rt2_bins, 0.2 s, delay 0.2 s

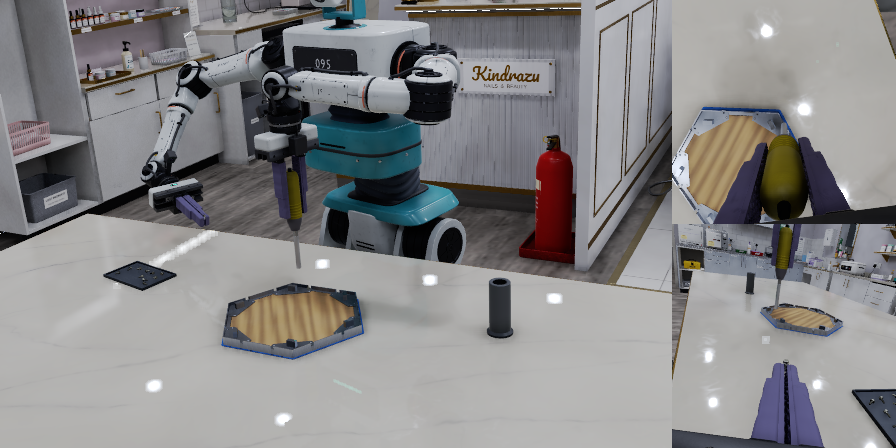R 367 -230 79, 17 96 -23, 99 -17 1, 2. L 397 137 182, 0 0 -100, -100 4 0, 34. Base. Camera 1464 1359 721, -66 -68 -34, -70 71 -7

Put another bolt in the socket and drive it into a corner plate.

0 131 144 126 128 128 128 255 128 96 136 129 128 109 207 128 128 128
